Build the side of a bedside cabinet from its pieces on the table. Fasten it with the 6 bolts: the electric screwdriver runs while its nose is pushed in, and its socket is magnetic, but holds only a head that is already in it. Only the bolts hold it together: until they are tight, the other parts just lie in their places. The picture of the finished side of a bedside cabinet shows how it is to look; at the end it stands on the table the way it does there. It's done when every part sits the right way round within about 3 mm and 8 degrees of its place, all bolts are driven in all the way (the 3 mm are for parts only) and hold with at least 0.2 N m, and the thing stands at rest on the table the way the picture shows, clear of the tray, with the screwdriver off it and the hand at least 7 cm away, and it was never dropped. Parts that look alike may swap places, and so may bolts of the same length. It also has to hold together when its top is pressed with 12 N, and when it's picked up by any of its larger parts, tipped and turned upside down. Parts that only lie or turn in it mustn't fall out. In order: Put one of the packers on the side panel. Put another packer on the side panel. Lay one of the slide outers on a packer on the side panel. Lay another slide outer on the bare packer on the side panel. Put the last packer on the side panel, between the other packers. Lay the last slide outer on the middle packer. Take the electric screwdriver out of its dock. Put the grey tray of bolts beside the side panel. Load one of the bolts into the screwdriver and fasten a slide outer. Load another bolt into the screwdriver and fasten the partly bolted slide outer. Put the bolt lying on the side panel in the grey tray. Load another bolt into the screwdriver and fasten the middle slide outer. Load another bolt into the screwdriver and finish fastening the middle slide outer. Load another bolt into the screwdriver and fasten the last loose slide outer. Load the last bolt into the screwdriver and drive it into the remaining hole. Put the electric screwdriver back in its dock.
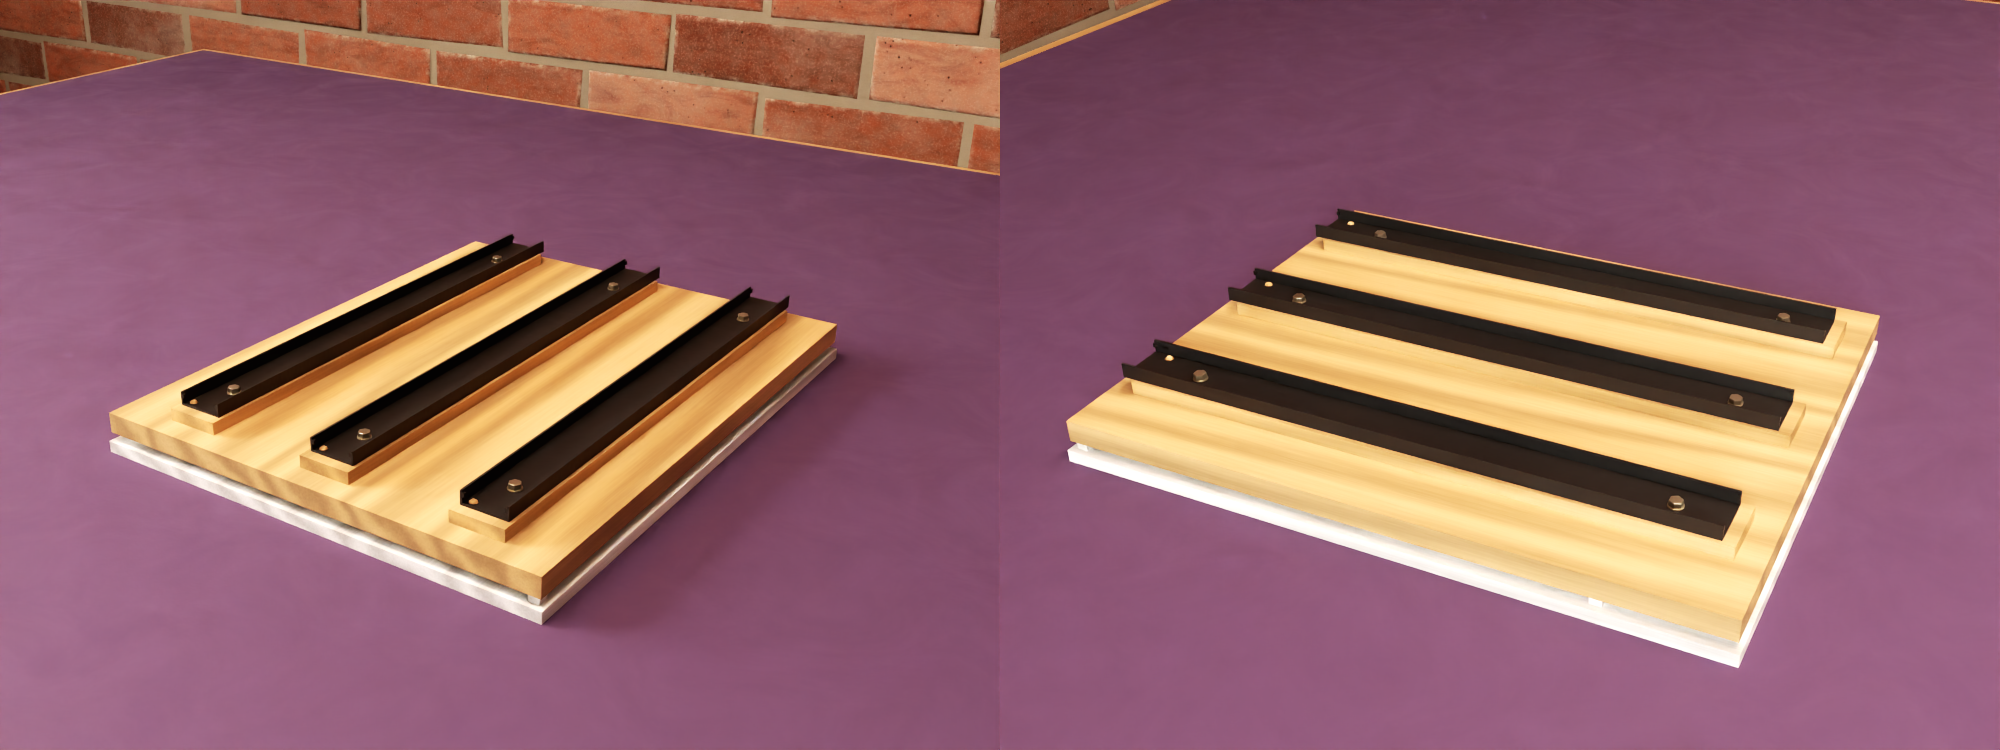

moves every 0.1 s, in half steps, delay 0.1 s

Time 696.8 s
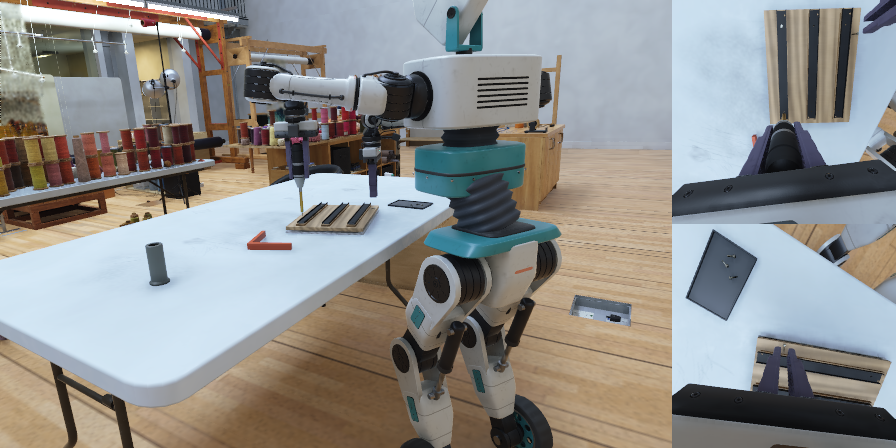C515 R531580647501600501479501402013e605512653 L469554608500600501599500487037e458484535

hold
hold
hold
hold
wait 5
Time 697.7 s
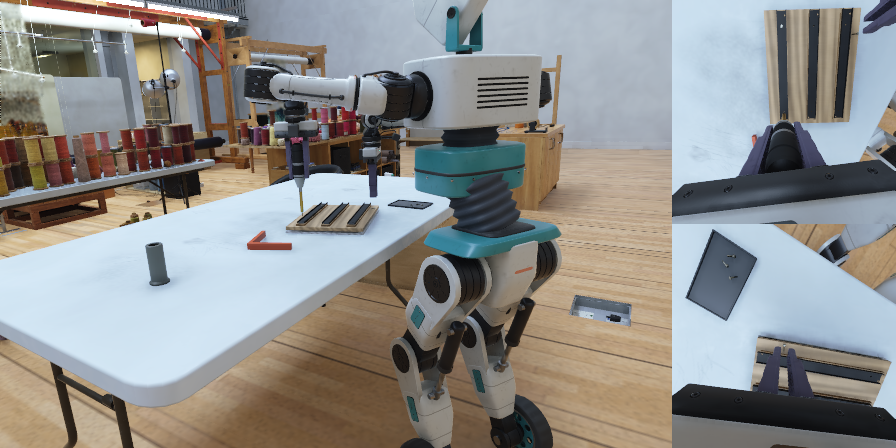C515 R531580647501600501479501402013e605512653 L469554608500600501599500487037e458484535

hold
hold
hold
hold
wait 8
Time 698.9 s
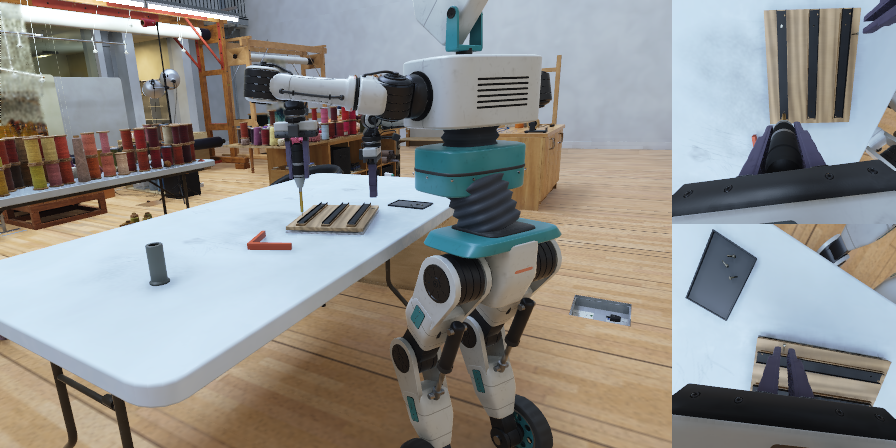C515 R531580647501600501479501402013e605512653 L469554608500600501599500487037e458484535

hold
hold
hold
hold
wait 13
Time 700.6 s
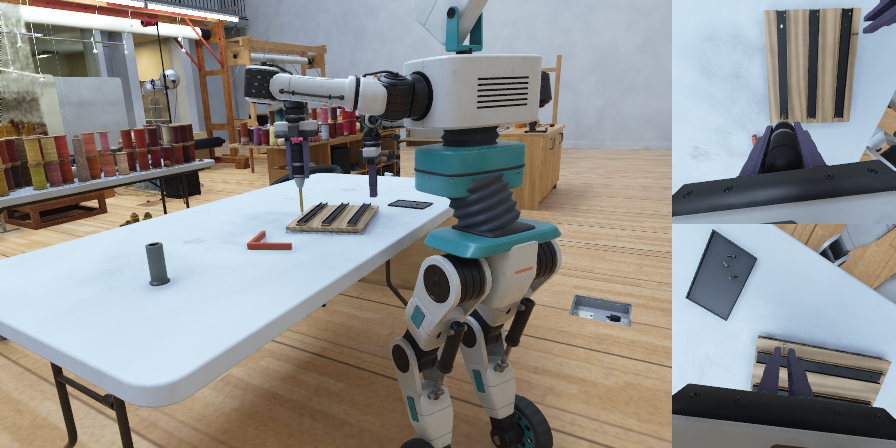C515 R531580647501600501479501402013e605512653 L469554608500600501599500487037e458484535

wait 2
R500502500
R500508500500498500500
R501518498500496500500
R500528500500496500500
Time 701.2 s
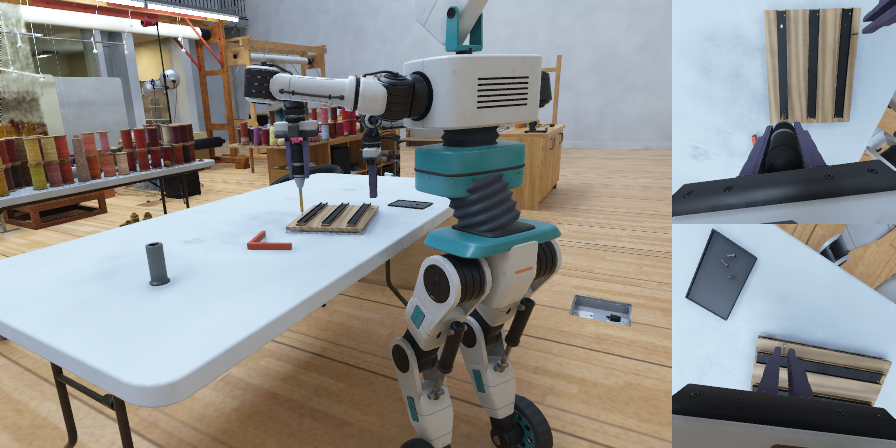C515 R531581647501600501480501402013e605512653 L469554608500600501599500487037e458484535

R500534500500496500500
R499534502500494500500
R499530502
R500522500
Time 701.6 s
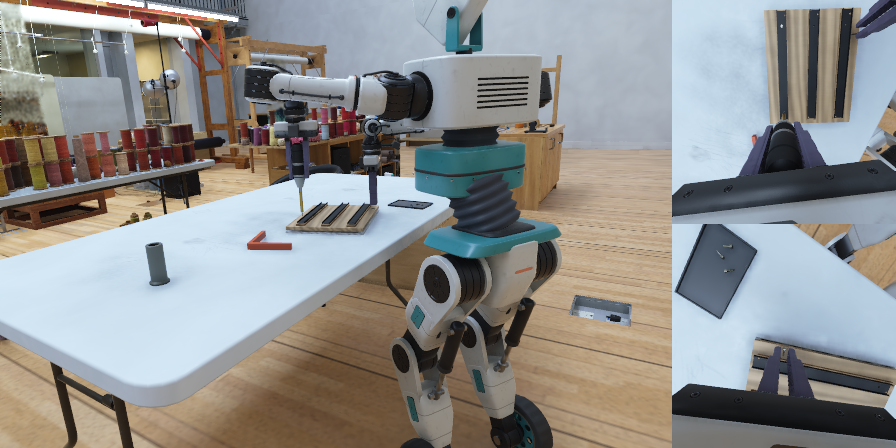C515 R531588648502600500483501401013e605515652 L469554608500600501599500487037e458484535

R500514500
R500508500
R501506498
hold
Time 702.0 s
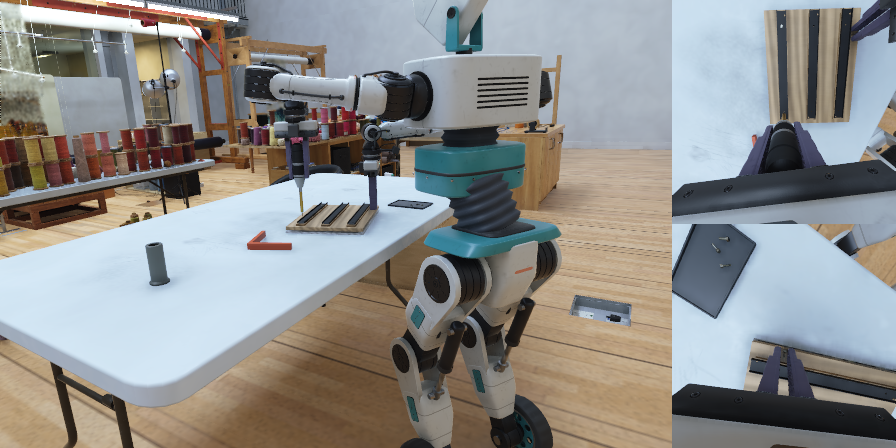C515 R531592647502600500484501401013e605517651 L469554608500600501599500487037e458484535

hold
R500502500500500500487
hold
hold
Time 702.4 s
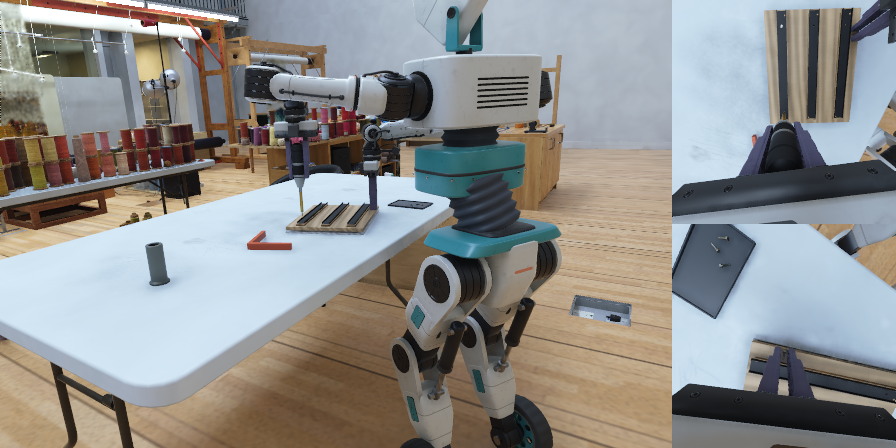C515 R531592647501600501484501401013e605517652 L469554608500600501599500487037e458484535

hold
hold
hold
hold
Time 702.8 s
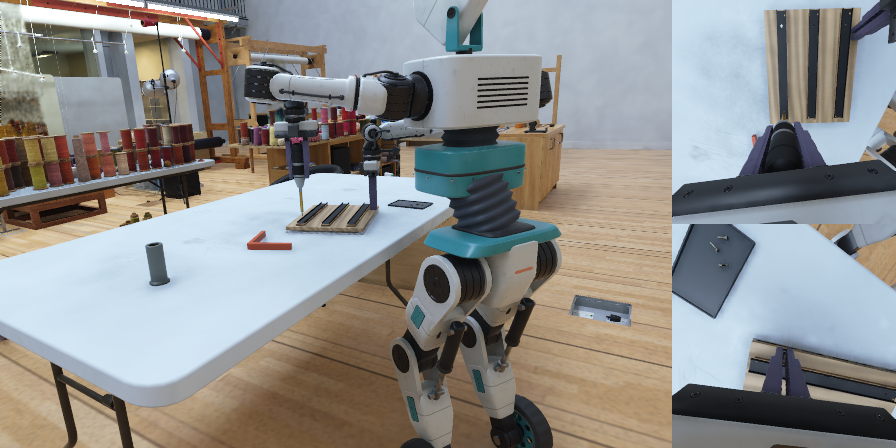C515 R530592647501600500484500401006e605517652 L469554608500600501599500487037e458484535

hold
hold
hold
hold
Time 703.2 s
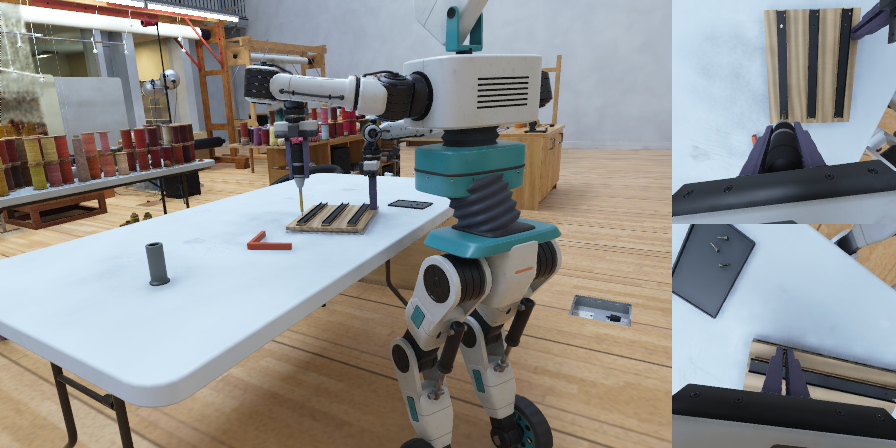C515 R530592647501600500484501401006e605517651 L469554608500600501599500487037e458484535

hold
hold
R502502501
R502500501
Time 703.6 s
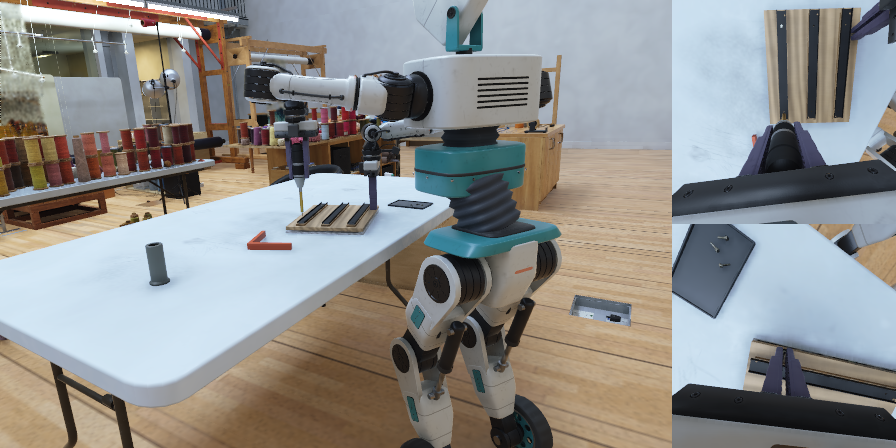C515 R530592647501600500484501401006e605517651 L469554608500600501599500487037e458484535

R502496501
R500488500
R500478500
R504474505500504500500
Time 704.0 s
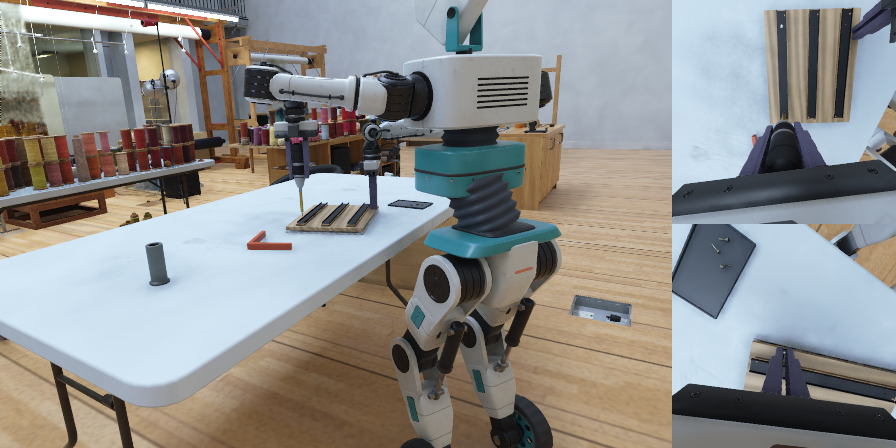C515 R531591647501600501484501401006e605516652 L469554608500600501599500487037e458484535

R508476510500510500500
R515484514500518500500
R521492520500526500500
R526496527500530500500
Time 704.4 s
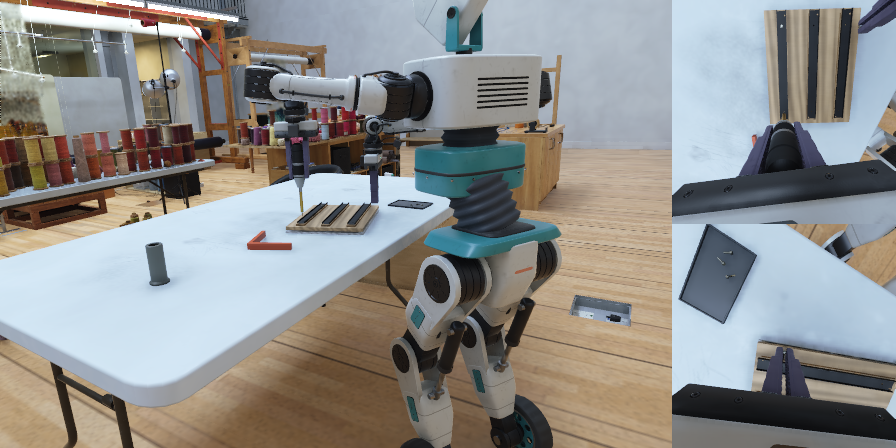C515 R532586649501600501476501403006e607514654 L469554608500600501599500487037e458484535

R526500530500532500500
R528502531498534499500
R529502529500534500500
R527502528500532500500
